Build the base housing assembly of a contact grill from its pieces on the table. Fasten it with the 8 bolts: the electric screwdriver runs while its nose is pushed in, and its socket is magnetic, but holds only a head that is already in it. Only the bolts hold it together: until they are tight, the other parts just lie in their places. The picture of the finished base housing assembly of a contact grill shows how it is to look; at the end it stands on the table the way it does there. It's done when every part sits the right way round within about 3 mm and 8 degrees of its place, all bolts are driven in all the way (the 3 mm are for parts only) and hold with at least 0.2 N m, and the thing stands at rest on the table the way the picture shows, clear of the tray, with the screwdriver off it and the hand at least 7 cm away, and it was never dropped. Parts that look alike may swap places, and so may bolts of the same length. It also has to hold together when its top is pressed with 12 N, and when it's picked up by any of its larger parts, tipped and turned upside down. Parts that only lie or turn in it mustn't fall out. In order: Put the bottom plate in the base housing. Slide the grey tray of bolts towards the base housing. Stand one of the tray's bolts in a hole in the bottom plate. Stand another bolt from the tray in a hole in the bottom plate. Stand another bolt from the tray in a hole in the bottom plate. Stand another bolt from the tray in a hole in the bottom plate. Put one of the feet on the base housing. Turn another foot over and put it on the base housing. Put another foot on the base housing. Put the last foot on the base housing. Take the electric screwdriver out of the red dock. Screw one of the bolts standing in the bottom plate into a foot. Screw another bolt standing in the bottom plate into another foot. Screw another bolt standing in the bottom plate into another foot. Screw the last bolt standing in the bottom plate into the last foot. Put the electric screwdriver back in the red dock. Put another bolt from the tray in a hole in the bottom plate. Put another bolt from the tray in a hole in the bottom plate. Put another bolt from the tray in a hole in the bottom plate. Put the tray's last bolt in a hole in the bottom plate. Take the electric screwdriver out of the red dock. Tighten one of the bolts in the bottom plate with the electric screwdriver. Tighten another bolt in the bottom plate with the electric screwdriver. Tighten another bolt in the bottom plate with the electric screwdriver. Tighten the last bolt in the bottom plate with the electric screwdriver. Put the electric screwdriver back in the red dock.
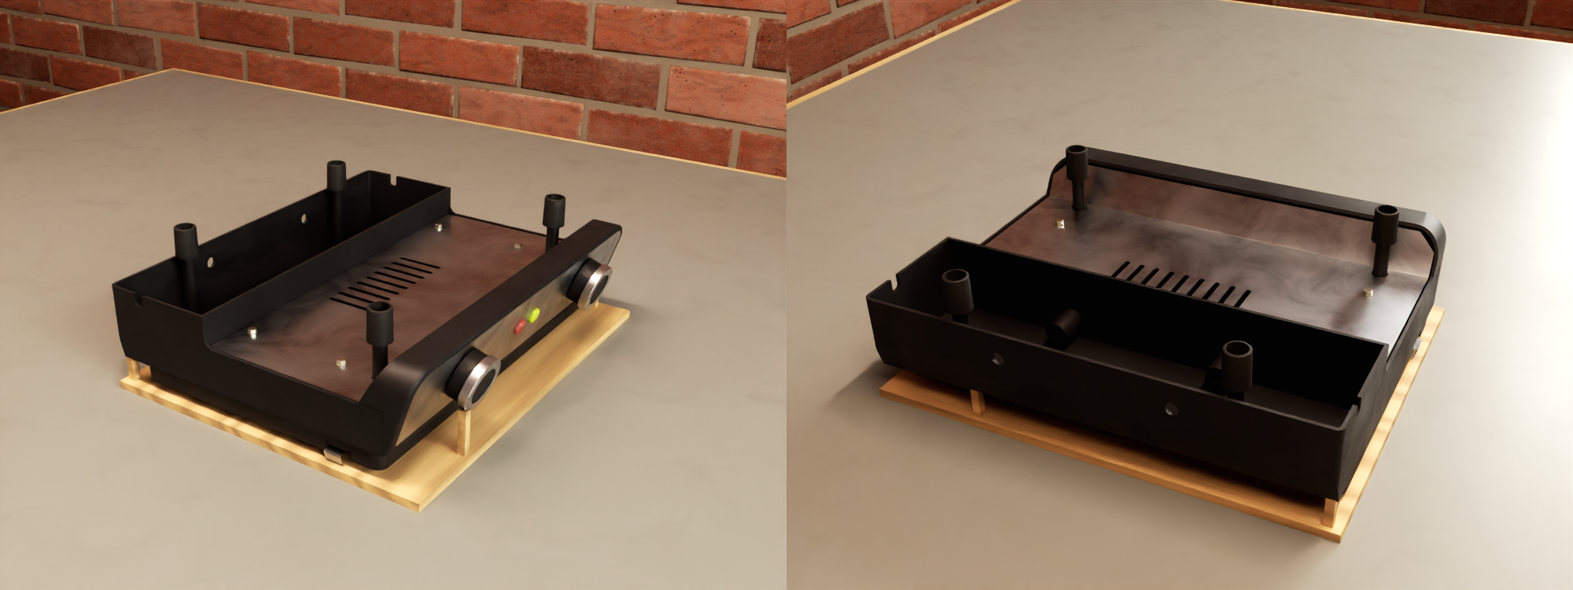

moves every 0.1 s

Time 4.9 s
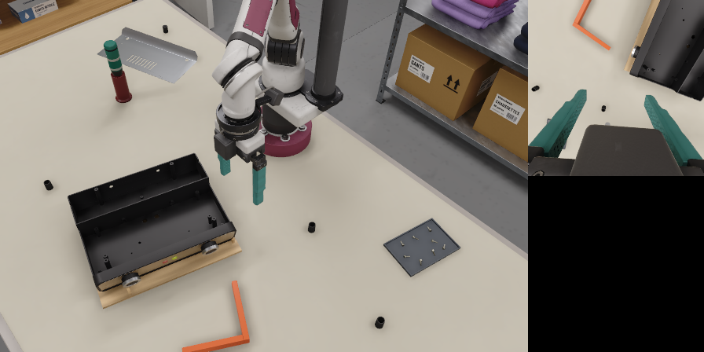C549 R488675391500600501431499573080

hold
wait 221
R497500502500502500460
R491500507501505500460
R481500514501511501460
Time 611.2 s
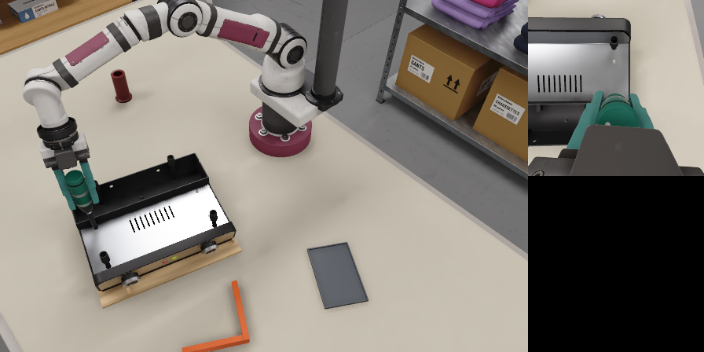C549 R407705404509596472408498462034

hold
R500506500
hold
R500507500
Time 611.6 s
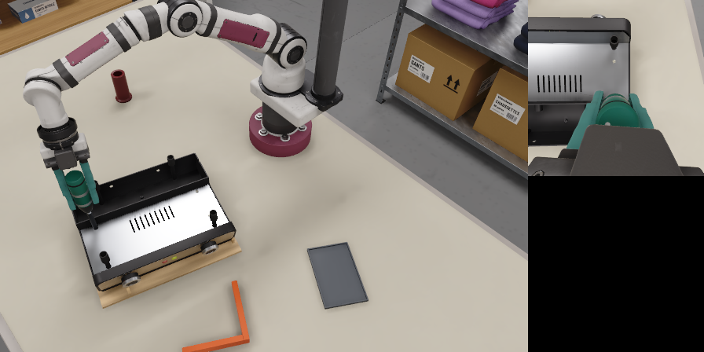C549 R407705404509596472408498462034

hold
hold
R500506499
hold
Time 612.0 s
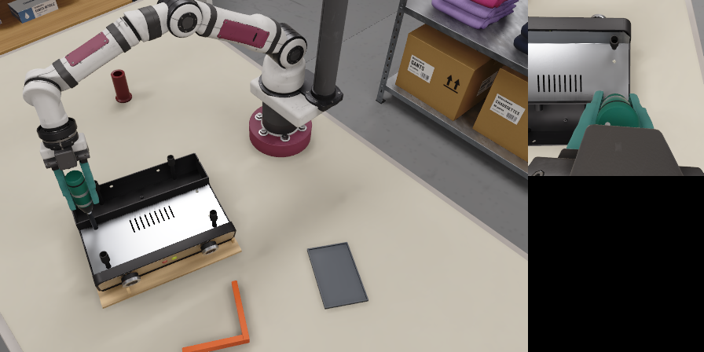C549 R407705404510596472408498462034

hold
R500506500
hold
hold
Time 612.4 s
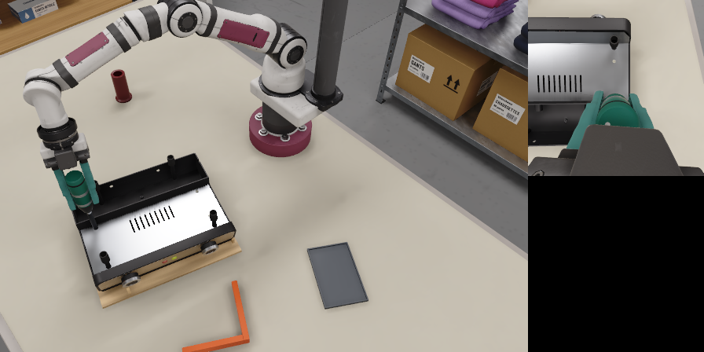C549 R407705404509596472408498462034

hold
hold
hold
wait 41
R500503500
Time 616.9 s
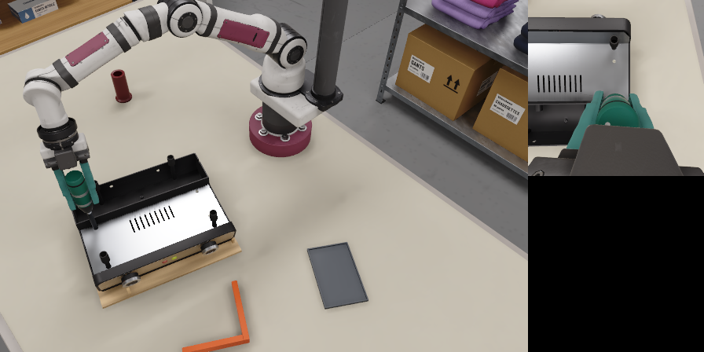C549 R407705404509596472408498462034

R500494501
R499483506500501500500
R496474516501502500500
R493470529501502500500
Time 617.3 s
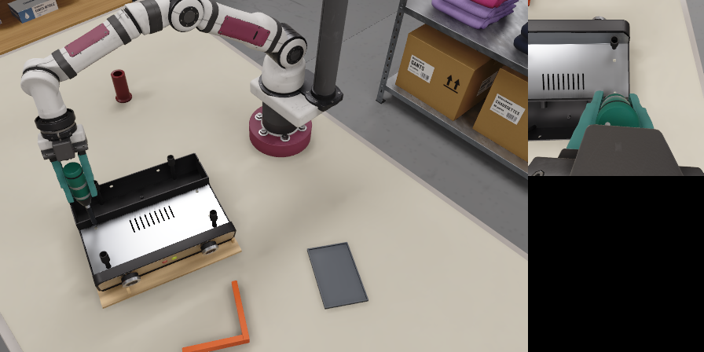C549 R407699406510595470407498463034

R487476545502502501500
R487482551501502500500
R487485553
R488487553501501500500
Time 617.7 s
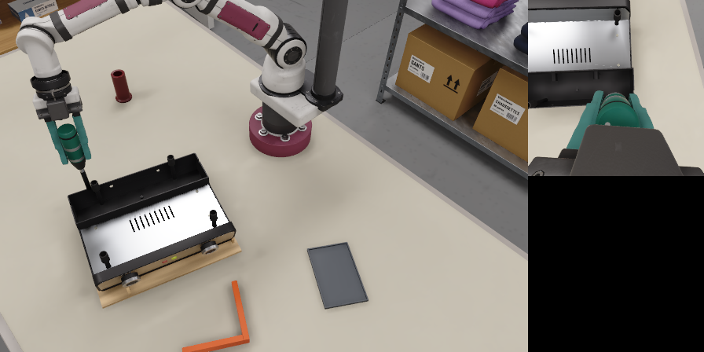C549 R403692423508595471406498466034

R489488554501502500500
R490490555
R491491556501502500500
R492494556
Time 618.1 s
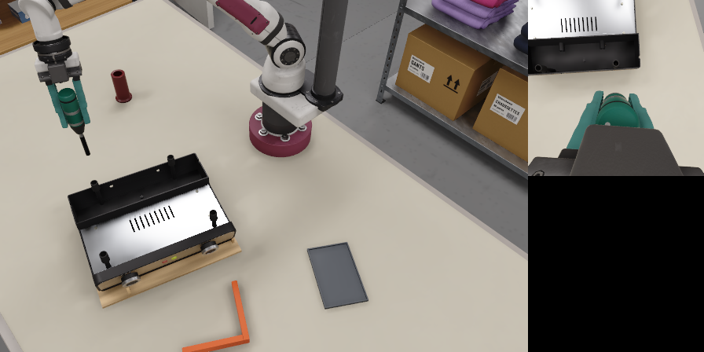C549 R398687447507595471405497468034

R493496556501502499500
R495498556501502499500
R496499557501502500500
R498499557
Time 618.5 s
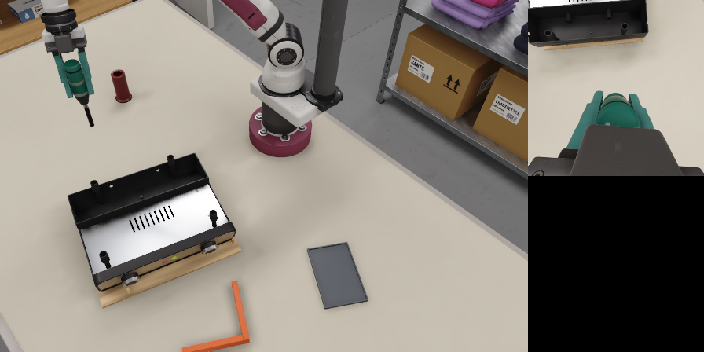C549 R395686470507595471404498471034

R498499558501502500500
R499498559
R500498558501502500500
R501499558
